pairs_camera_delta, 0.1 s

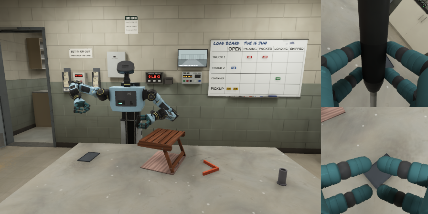R -587 41 1454, 52 71 -47, -78 16 -61, 5, tips 19 -11 109, 19 10 109, -19 10 109, -19 -10 109. L -164 125 1414, -82 33 -47, -55 -66 51, 21, tips 19 19 130, 19 -19 130, -19 -19 130, -19 19 130. Base. Camera 625, 0 -98 -18

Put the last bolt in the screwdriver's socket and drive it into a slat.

R: position x=-15 y=-53 z=-11 rotation rx=-9.7 ry=+0.1 rz=-6.3 grip=-1 thumb thumb_x=+0 thumb_y=+0 thumb_z=+0 index index_x=+0 index_y=+0 index_z=+0 middle middle_x=+0 middle_y=+0 middle_z=+0 ring ring_x=+0 ring_y=+0 ring_z=+1 | L: position x=+48 y=-34 z=+17 rotation rx=-10.6 ry=+1.8 rz=-1.7 grip=-14 thumb thumb_x=+0 thumb_y=-22 thumb_z=-9 index index_x=-1 index_y=+34 index_z=-19 middle middle_x=+0 middle_y=+36 middle_z=-22 ring ring_x=+0 ring_y=-35 ring_z=-21
